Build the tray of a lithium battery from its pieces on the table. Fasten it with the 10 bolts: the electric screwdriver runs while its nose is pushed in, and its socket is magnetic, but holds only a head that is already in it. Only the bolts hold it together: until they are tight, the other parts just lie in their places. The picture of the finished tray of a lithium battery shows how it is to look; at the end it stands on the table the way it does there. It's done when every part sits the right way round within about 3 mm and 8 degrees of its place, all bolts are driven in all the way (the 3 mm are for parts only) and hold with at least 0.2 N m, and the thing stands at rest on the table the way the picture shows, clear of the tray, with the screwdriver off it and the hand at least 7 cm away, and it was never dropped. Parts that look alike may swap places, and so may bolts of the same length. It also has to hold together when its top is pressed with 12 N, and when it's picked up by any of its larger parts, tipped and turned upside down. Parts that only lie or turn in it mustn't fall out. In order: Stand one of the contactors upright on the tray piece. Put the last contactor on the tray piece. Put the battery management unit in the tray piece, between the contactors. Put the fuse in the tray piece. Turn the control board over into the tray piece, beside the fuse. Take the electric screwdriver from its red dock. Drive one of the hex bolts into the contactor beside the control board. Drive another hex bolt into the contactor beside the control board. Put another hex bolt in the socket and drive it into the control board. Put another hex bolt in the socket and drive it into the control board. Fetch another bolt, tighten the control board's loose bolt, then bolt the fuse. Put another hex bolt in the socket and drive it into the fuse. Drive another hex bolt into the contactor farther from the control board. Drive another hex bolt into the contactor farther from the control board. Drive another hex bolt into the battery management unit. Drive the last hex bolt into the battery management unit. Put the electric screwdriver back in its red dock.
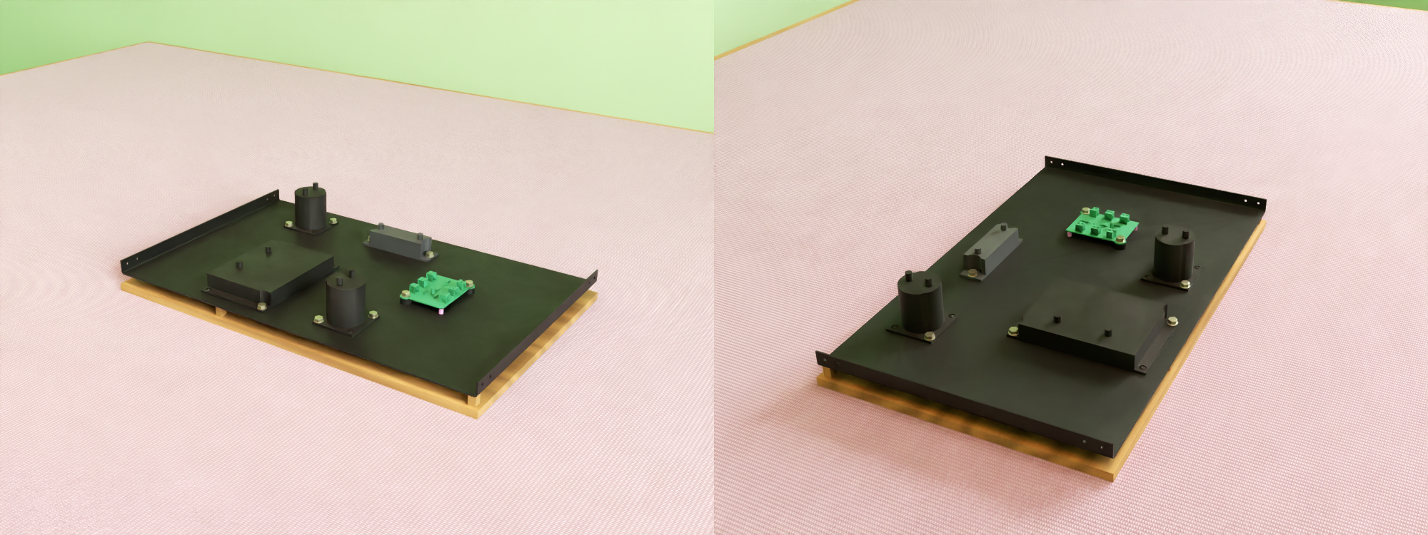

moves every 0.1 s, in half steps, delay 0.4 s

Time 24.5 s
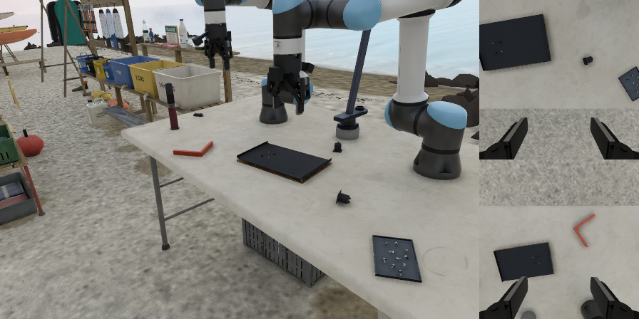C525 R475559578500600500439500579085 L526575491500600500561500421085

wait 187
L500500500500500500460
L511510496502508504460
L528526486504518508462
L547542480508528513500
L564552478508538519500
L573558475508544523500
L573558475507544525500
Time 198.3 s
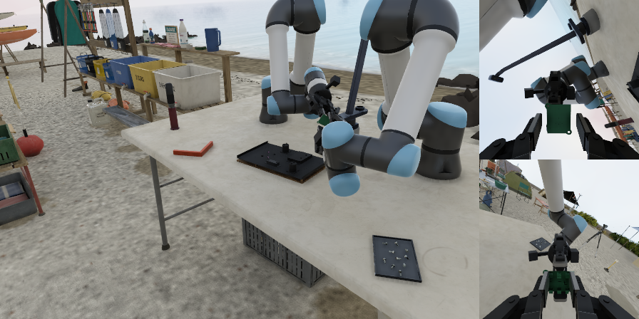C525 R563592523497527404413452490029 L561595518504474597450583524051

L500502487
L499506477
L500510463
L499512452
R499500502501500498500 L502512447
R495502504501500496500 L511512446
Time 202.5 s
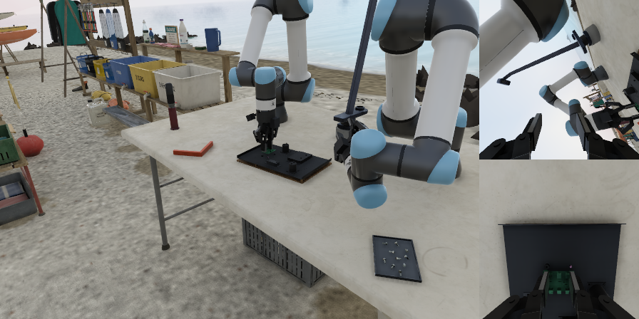C525 R516636570500600500569500572029 L574597505504474597450583524051

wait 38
R500502500
R500504500
R500506500
R499508502499500502500
R499510502
R500510500
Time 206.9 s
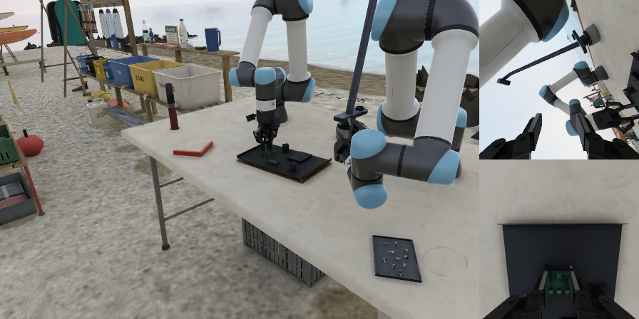C525 R516637570500600500569500572029 L574597505504474597450583524051

R500508500
R500506500497500500500
R500504500
R500504500500500500500
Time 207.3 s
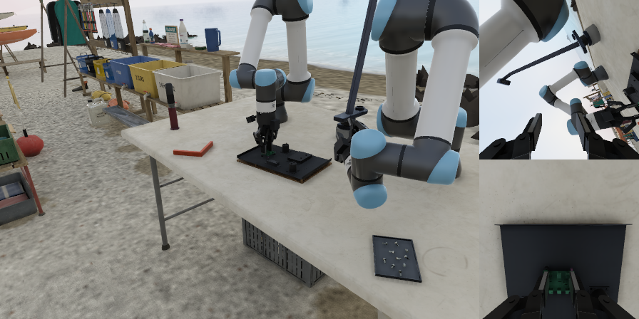C525 R516638571499600499569501572029 L574597505504474597450583524051

hold
hold
hold
hold
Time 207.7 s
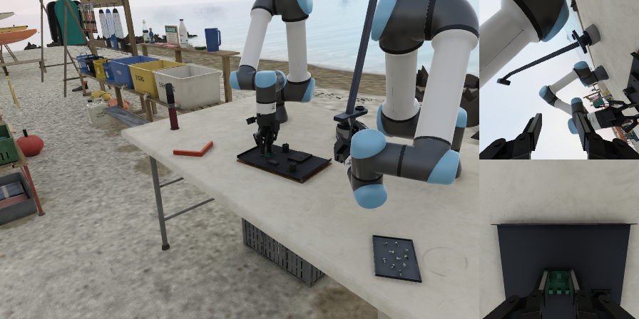C525 R516639570499600498569502572029 L574597505504474597450583524051

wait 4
R500502500500500500505
hold
R499500502500500500515
R499500502500500500503
R500500500
hold
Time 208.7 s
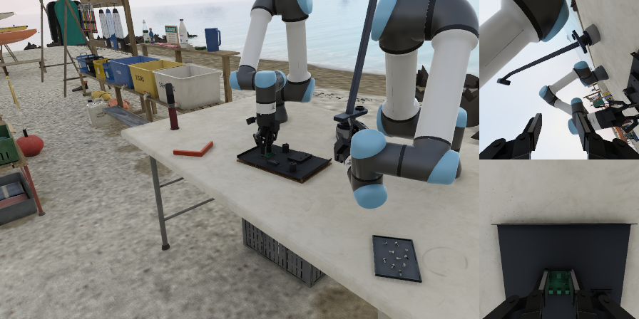C525 R516639570499600499569502572030 L574597505504474597450583524051

R500500500500500500508
hold
hold
hold
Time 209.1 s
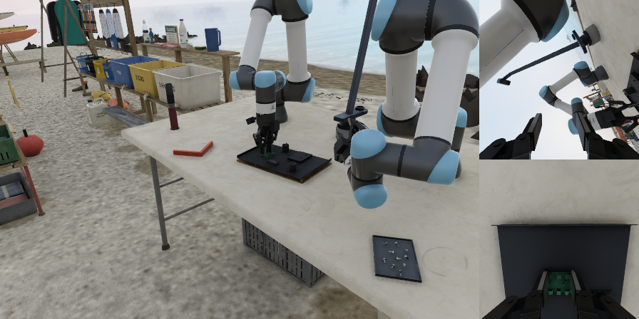C525 R515639571499600498569502572033 L574597505504474597450583524051

hold
hold
hold
hold
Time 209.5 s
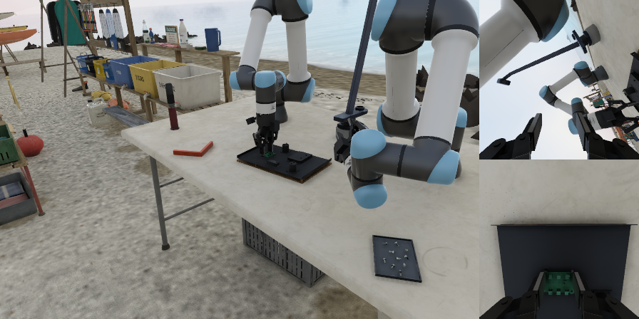C525 R515639571499600498569502572041 L574597505504474597450583524051

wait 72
R500498500 L499502494496500499460
R500490500 L499512474482500501460
R498476499 L500520453468500503461
R496454499 L499528434455500504500
R490436507500496500520 L497534420445500504500
R477434525500492500500 L497536413442500504500
R461442546503488500500 L498536412441502506500
R445454561503482500500 L498538409439502505500
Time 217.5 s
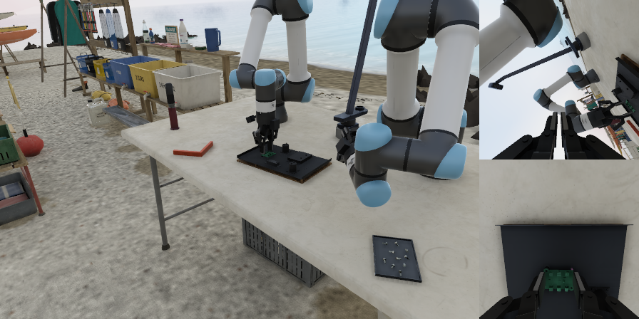C525 R515637570499600498569502572041 L574599499504487599449585513009

R433464567500480500500 L498538409439500505500
R429468569503480500500 L501538411439502505500
R428466571503478500500 L505538409438502506500
R426462570502478501500 L505538409438502506500
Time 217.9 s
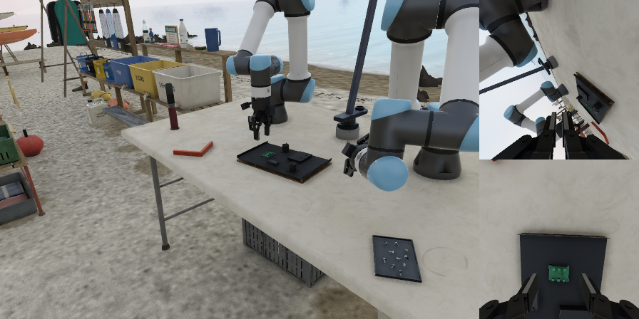C525 R510623576499600498565502576061 L573607481505529596446582478008

R424460568502478501500 L502536410438502503500
R426462567504478501500 L499536407438502503500
R428468566504480501500 L496536408438502503500
R426470572502478501500 L496538408438504503500
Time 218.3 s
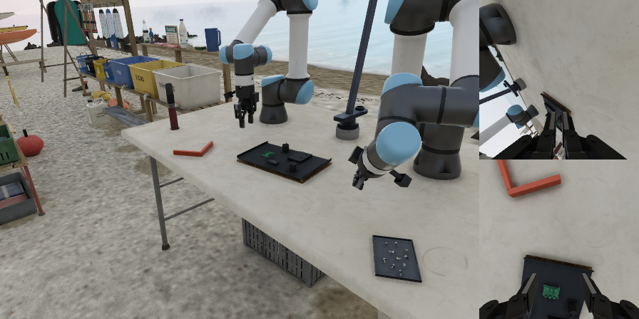C525 R493614593500600498550502587061 L574616458503571570443559443008

R425470574502478501500 L497536413440504503500
R425468574503480500500 L499530427449502502500
R424468576503480500500 L498520446462502501500
R425468574502478501500 L499508472479502502500
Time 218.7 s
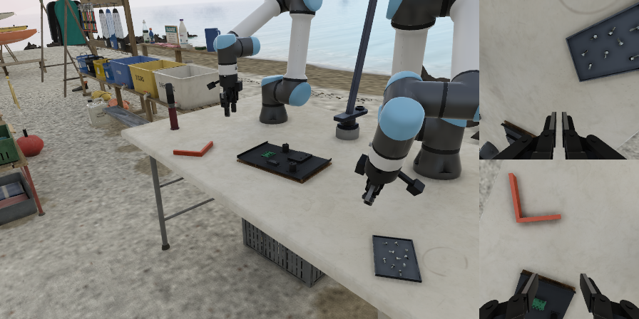C525 R479607606500600498537502593061 L573623440502593538441532426008

R425468571502478501500
R426470572504478501500
R428470574504478501500 L500502503
R428468574503478500500
